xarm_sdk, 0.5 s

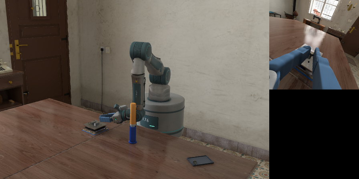R 459 -165 842, 26 -94 -23, -96 -27 4, 12. Base. Camera 1752 979 1505, -79 -55 -27, -57 82 1
arm.set_servo_cartesian([459.2, -165.2, 842.4, 171.5, -76.3, -65.8])
arm.set_gripper_position(113)
base.move(0.0, 0.0, 0.0)

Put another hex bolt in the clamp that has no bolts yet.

arm.set_servo_cartesian([458.6, -164.6, 834.4, 171.6, -76.1, -65.8])
arm.set_gripper_position(74)
base.move(0.0, -0.1, 0.0)
